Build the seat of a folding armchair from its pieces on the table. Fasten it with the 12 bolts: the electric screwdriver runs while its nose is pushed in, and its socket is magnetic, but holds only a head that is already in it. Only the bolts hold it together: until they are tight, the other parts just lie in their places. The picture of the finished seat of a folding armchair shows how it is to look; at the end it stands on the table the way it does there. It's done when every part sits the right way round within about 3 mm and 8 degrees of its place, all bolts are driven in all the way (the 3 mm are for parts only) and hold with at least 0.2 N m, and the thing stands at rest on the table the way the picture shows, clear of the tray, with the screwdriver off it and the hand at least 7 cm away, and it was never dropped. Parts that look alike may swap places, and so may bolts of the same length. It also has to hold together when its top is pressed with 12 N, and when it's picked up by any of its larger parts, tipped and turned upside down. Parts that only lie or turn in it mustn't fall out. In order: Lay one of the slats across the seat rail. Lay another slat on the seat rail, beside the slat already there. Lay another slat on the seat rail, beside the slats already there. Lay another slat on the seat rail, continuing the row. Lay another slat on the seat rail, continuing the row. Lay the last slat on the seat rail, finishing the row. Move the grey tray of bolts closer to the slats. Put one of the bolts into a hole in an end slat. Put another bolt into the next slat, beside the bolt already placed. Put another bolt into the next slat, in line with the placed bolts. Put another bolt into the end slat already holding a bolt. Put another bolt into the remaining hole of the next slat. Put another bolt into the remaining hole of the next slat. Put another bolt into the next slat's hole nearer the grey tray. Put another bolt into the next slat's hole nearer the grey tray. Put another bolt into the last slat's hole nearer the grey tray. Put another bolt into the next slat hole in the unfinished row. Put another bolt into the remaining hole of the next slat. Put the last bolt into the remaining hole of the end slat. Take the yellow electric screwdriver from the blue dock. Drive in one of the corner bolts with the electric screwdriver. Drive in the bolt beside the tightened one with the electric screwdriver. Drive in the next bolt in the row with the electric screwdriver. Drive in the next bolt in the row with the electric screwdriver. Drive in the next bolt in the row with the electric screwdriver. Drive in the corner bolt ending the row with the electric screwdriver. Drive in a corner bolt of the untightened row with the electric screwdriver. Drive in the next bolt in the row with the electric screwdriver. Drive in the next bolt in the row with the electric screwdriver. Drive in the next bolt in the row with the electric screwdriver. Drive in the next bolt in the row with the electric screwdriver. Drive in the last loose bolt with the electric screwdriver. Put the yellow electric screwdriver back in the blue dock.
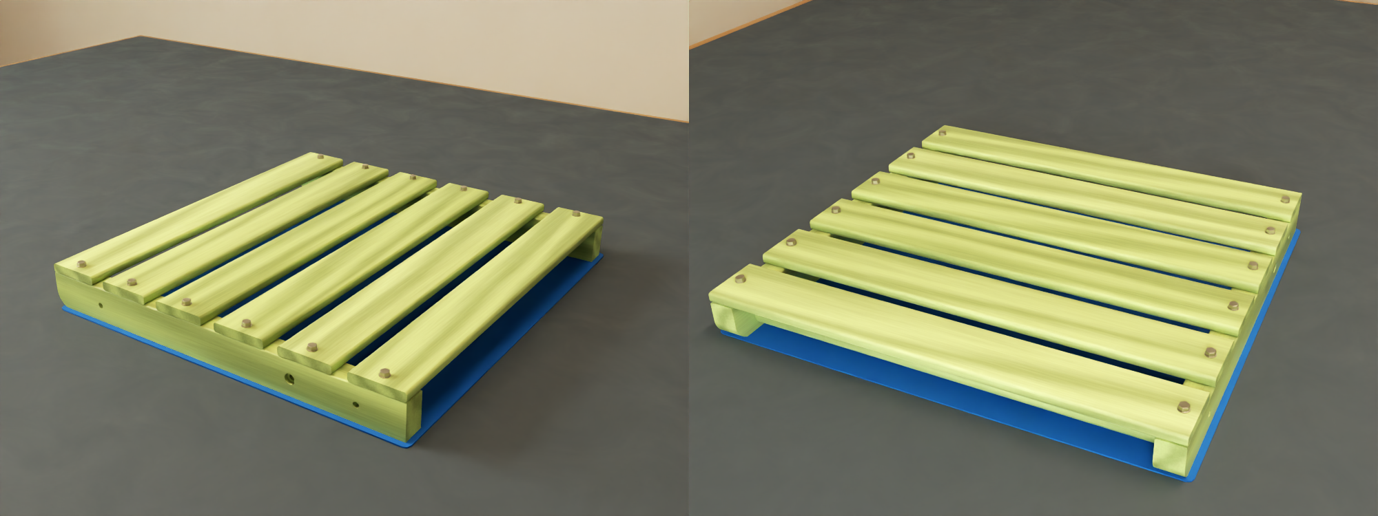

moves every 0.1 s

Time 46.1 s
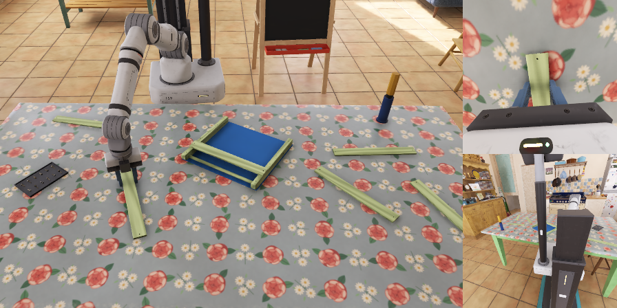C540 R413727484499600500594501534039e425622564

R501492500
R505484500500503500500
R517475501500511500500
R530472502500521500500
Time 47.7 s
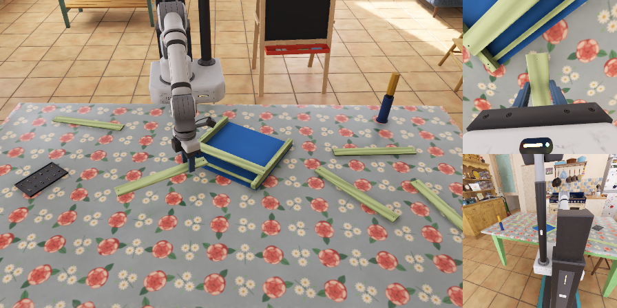C540 R466709485499600501550501413039e451614569

R540498502499532500500
R542498501499532500500
R543500500500532499500
R543501500500532499500
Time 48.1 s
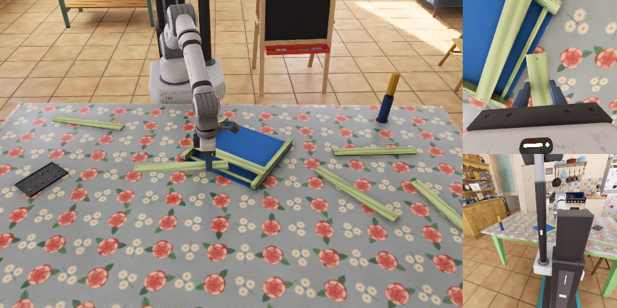C540 R483709486500600500506500400039e459616570

R544502500500532500500
R545502500500531500500
R542505501500527500500
R535506501499523500500
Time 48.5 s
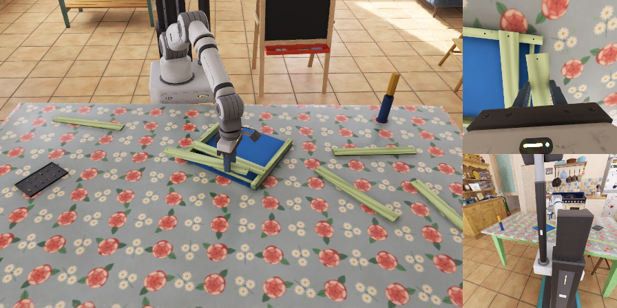C540 R500710486500600500465500406039e468622569

R526507501499517500500
R519507501500512499500
R512508501500506499500
R508507501500503500500
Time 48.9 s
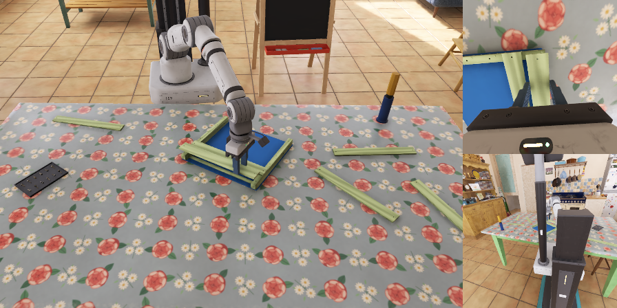C540 R509713487501600499448499415039e473626568

R504506501
R502505500
R500503499
R500502500
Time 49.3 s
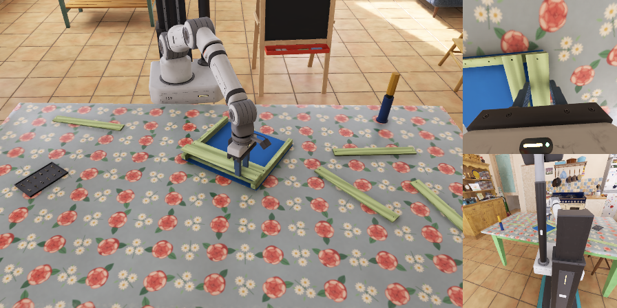C540 R510715487500600499447499415039e474628568

R500502500
R500502500
hold
hold
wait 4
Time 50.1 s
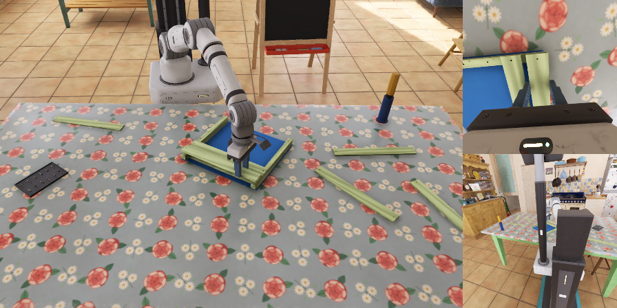C540 R510716486500600499447499415039e474628568

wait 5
R500502501
R500504501
R500506500
R500506500
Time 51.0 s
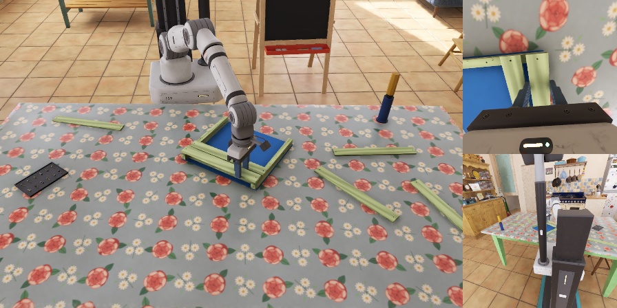C540 R510717487500600499447499415039e474628567

R500505501
R500503501
R500502501
R500502500
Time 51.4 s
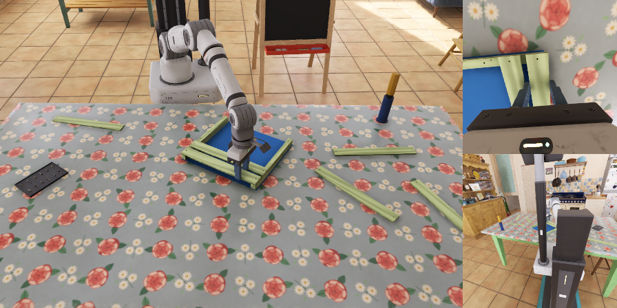C540 R510719487500600499447499415039e474629567

R500503500
R500503500
R500499500500500500500
hold
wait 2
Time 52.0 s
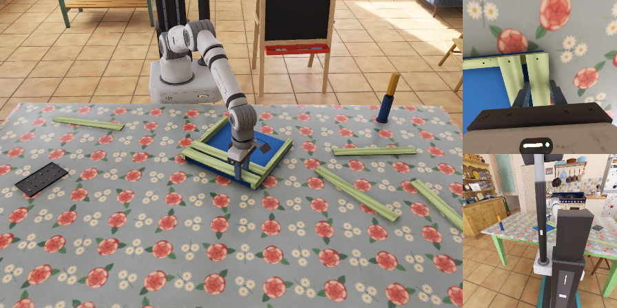C540 R510720487500600499448499415039e474629567

hold
hold
R499500500
hold
R499501501
hold
R500502501500501500500
hold
hold
R500502500500500500500
R499502500500499500500
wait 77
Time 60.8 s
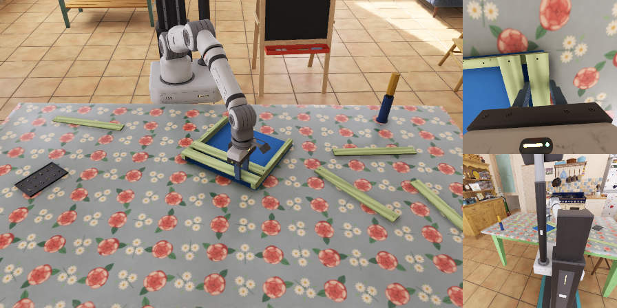C540 R510720487500600499448499415039e474629567

R500502500500500500514
hold
R498501501
R496500506500499500491
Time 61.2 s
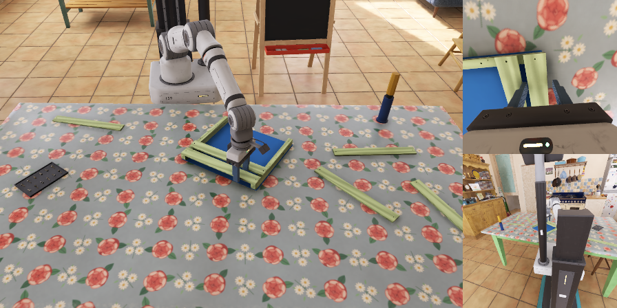C540 R510720486500600498447499415051e474629567

R492499510
R488497513
R488493511
R489493508
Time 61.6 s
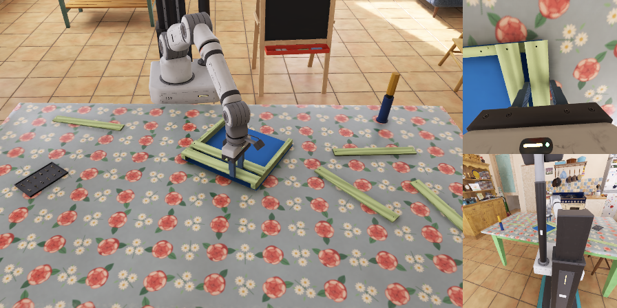C540 R505719490500600499448499415041e472624569

R490490507
R490483507
R485478509
R473478516500498501500
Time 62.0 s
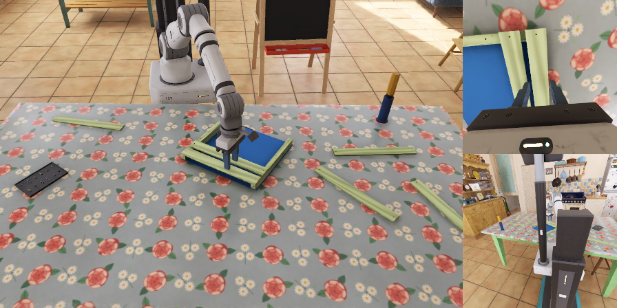C540 R500712493500600499448499415041e468617572

R462481523501497501504
R456484527501497500500
R454485527500497500500
R454488528500497500500
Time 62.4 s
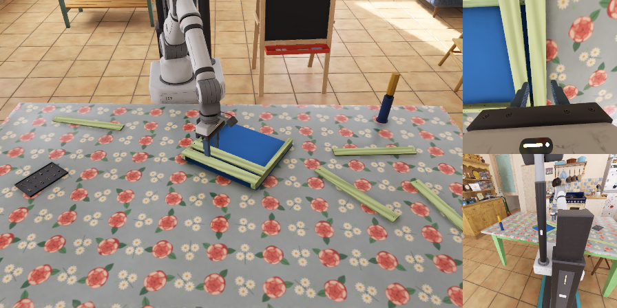C540 R482705503500600498452499412045e459603581

R455489528501497500504
R455492528501497501500
R455493528500496501504
R455493529500496501500
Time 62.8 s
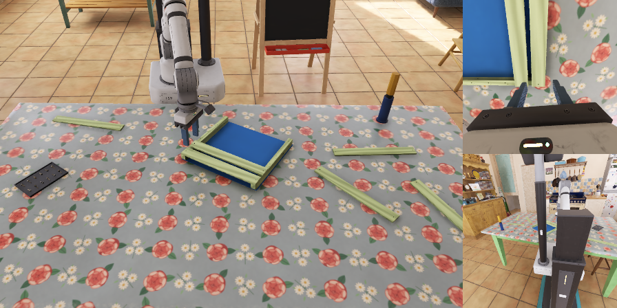C540 R464702515500600499457499410053e450593590

R455493529501496500505
R455493529501496500500
R455493528500497500504
R455492528500497501500
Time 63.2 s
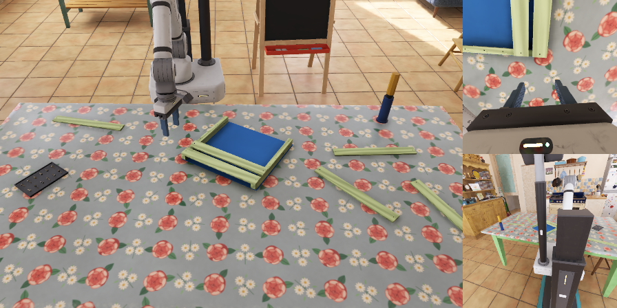C540 R445699526500600499461499408062e441586600

R456492528501496501500
R455494528501496501500
R455495528500496501500
R454495527500496501500
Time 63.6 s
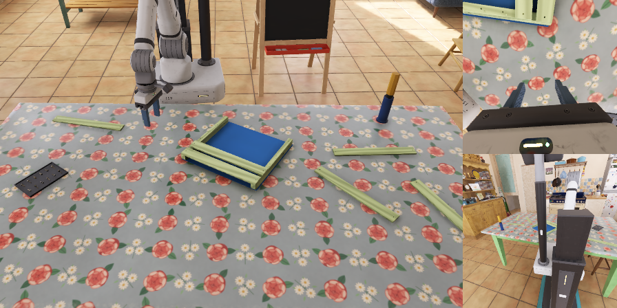C540 R427697537500600499467499406062e434581609

R455495528500496500505
R455495529501497500500
R456495529501497501500
R455494529501497501497
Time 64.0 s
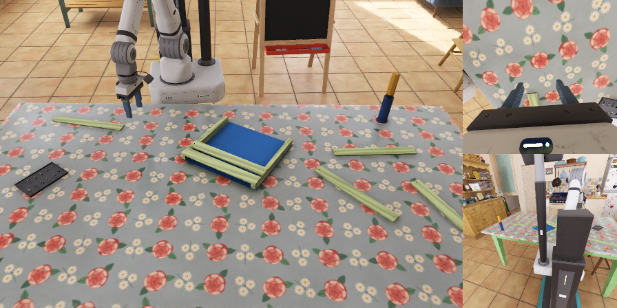C540 R411695547500600500471500404067e429579618

R454495528500497501500
R454496528500497500500
R456498527500497501500
R462500523
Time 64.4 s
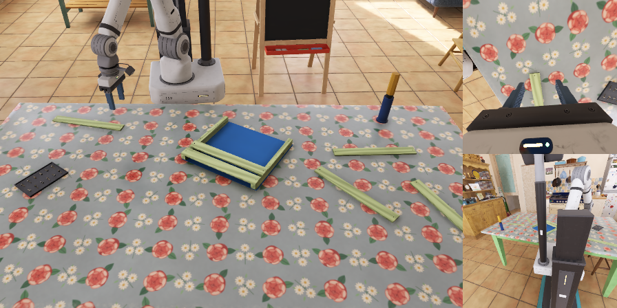C540 R390694560500600500475499403064e425577624

R469500519501498501500
R476500514
R482501510
R487501508
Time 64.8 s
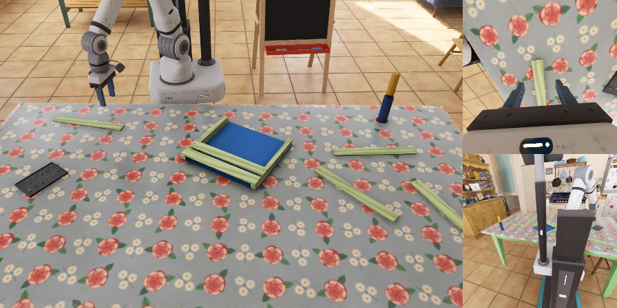C540 R381694565499600500477500403064e422577625

R491501506
R493502505
R494503504500499500500
R496503502
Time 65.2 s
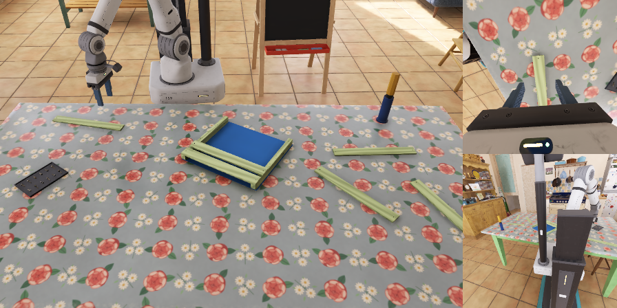C540 R378695567499600500477500403064e420577626

R498503501500500500500
R499502501
R500502501
hold
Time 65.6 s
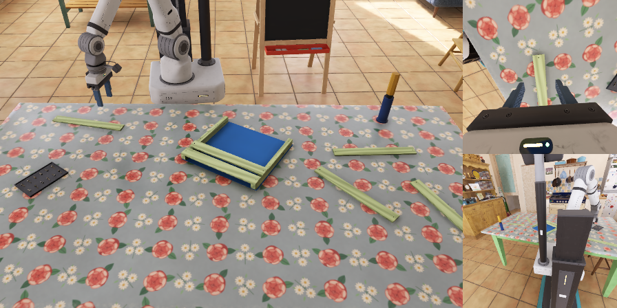C540 R378696567499600500477500403064e420578625

hold
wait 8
R498504501
R496510502500500500494
R493521503
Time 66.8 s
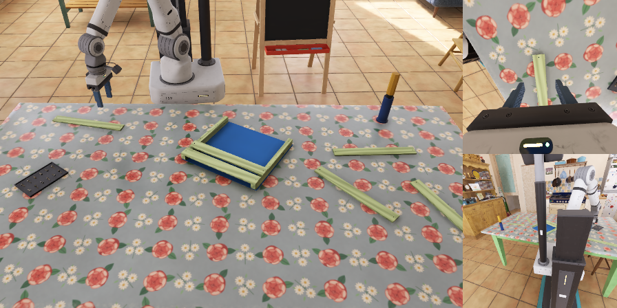C540 R377698568499600500477500403064e419578624

R491530502500500500489
R492538502
R494541502
R497540502
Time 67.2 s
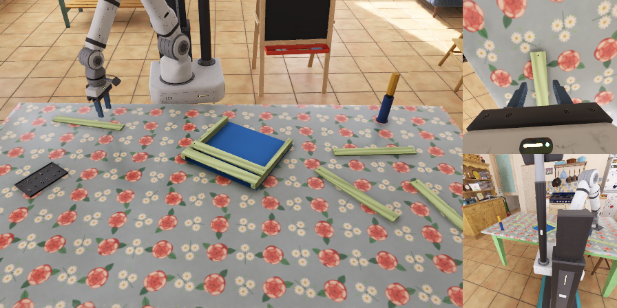C540 R374712568500600500477500403053e411582616

R499535501
R500527500
R500519500
R500511500
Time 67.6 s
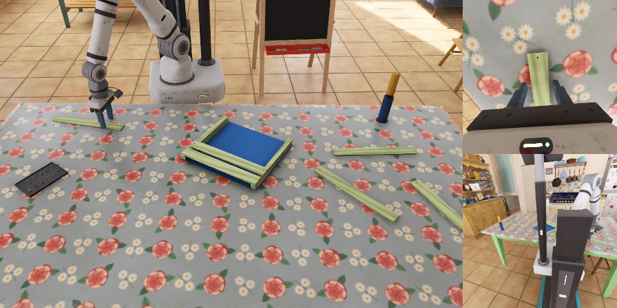C540 R374724569500600500477500403053e405587609

hold
hold
hold
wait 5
R499502500
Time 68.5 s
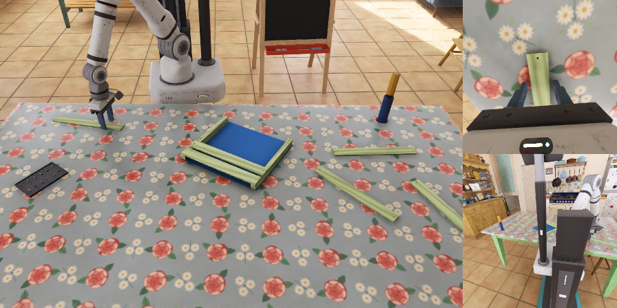C540 R374725569499600500477500403053e405588608

R499504500
R500505500
R500504500
R500503501
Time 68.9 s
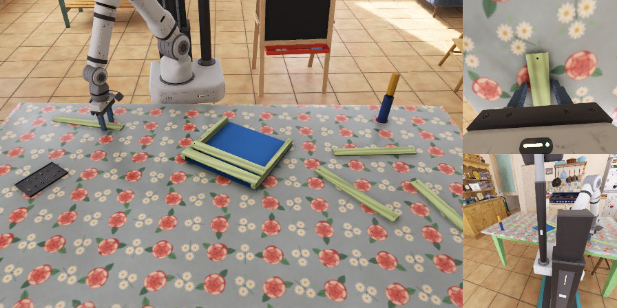C540 R374727569500600500477500403053e404589607

R500503500
R500503500
R500503500
R500500500
hold
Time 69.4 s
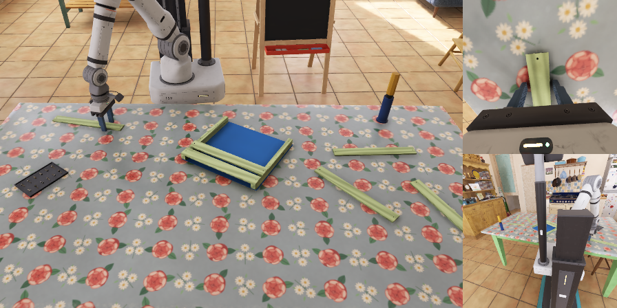C540 R374727569500600500477500403053e404589607

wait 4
R500500501
R500499501
R500499501500500500471
hold
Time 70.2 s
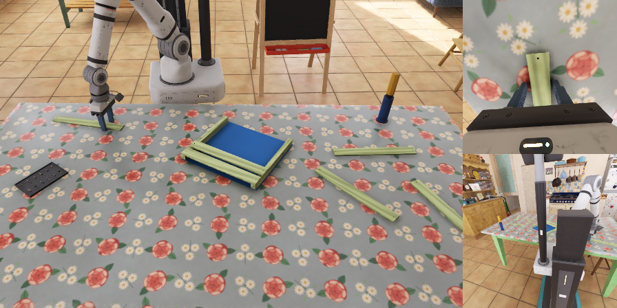C540 R374727569499600500477500403053e404589607

hold
hold
hold
hold
